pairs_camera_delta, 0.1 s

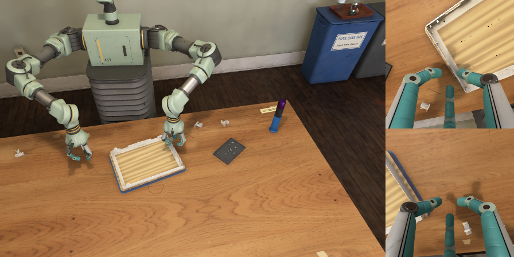R -492 123 1339, 5 77 64, -85 -31 43, 35, tips 0 -26 146, 22 13 146, -22 13 146. L -87 60 1412, -2 68 73, -90 30 -30, 35, tips 0 26 147, 22 -13 146, -22 -13 146. Base. Camera 1165, 2 -68 -73

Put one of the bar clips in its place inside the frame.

R: position x=-56 y=-11 z=+8 rotation rx=+2.5 ry=+17.7 rz=+15.6 grip=-2 thumb thumb_x=+0 thumb_y=+2 thumb_z=-1 index index_x=-2 index_y=-1 index_z=-1 middle middle_x=+2 middle_y=-1 middle_z=-1 | L: position x=+0 y=+0 z=+0 grip=+1 thumb thumb_x=+0 thumb_y=-1 thumb_z=-1 index index_x=+1 index_y=+0 index_z=+0 middle middle_x=-1 middle_y=+0 middle_z=+0 | base forward=+0 left=+0 turn_left=+0.0
